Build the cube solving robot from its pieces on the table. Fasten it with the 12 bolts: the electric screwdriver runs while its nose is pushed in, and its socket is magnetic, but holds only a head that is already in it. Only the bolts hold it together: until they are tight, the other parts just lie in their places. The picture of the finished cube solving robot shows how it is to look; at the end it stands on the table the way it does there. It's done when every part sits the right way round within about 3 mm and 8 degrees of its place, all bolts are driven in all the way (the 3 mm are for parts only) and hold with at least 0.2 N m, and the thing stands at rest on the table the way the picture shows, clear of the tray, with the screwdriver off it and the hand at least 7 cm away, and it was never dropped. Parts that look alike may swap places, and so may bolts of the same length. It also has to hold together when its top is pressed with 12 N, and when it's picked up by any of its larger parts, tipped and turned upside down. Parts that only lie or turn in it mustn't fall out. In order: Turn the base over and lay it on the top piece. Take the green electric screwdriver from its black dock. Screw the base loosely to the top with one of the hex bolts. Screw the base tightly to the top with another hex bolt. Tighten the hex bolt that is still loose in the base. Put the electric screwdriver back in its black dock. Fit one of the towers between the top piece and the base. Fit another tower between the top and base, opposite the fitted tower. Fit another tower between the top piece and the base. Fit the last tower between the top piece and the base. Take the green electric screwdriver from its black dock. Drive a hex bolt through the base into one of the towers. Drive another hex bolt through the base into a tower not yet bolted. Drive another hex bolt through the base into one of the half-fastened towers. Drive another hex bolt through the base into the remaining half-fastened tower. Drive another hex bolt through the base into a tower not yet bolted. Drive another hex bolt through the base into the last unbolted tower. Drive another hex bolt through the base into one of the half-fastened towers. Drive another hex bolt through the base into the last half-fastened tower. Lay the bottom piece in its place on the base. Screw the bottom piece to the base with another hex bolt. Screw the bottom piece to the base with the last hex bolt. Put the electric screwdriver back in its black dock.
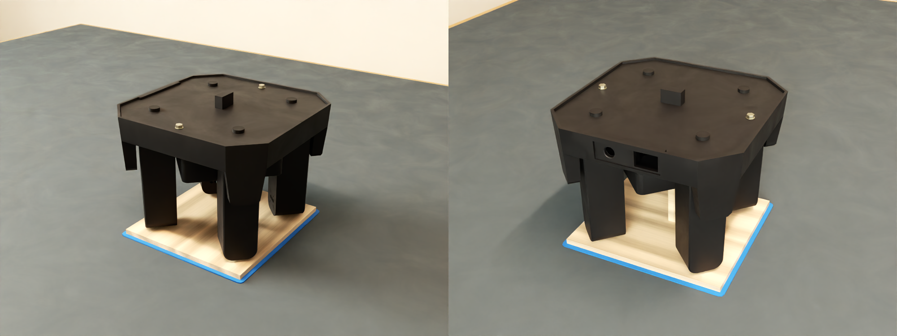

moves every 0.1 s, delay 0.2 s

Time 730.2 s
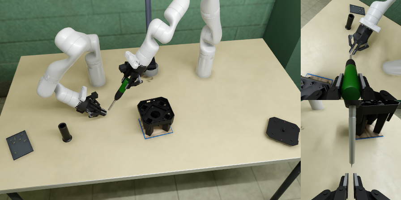C547 R438768476573568509511500401010e424649462 L471719478450586495449476583031e558613534

hold
hold
hold
hold
hold
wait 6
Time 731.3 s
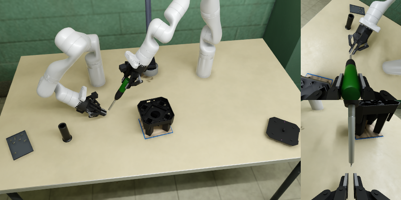C547 R438768476573568509511500401010e424649462 L471719478450586495449476583031e558613534

hold
hold
hold
hold
hold
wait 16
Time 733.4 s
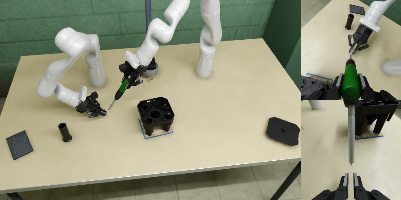C547 R438768476573568509511500401010e424649462 L471719478450586495449476583031e558613534

hold
hold
hold
hold
hold
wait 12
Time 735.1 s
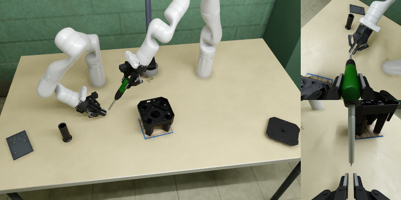C547 R438768476573568509511500401010e424649462 L471719478450586495449476583031e558613534

hold
hold
hold
hold
hold
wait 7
